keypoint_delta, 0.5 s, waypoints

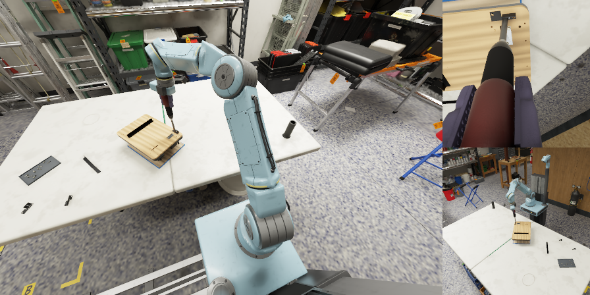R -228 398 565, -6 99 -12, 89 0 -45, 34. Base. Camera 673, 0 78 62, 100 0 0

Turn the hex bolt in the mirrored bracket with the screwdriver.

R499500500512501495493500505
